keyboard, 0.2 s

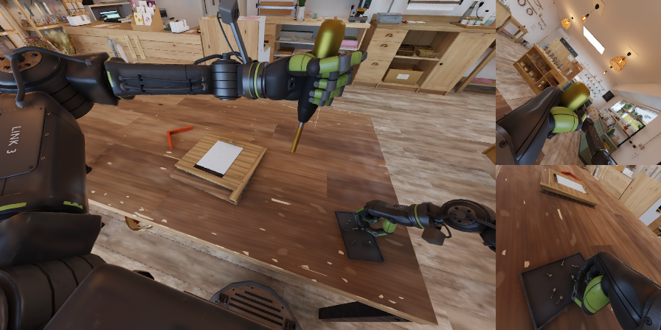R 365 523 215, -15 98 -14, -53 4 84, 0, tips 18 40 106, 19 54 107, 7 45 63, -10 42 56, -22 41 51. L 141 85 231, 49 -6 -87, -86 14 -49, 0, tips 36 -65 102, 20 -35 73, 5 -34 73, -9 -29 69, -20 -28 68. Base. Head 17 47. Camera 535, 0 73 68, 100 0 0

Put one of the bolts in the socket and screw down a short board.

R> a19 r19 w6 k2 j5 L> ring 1 -1 0
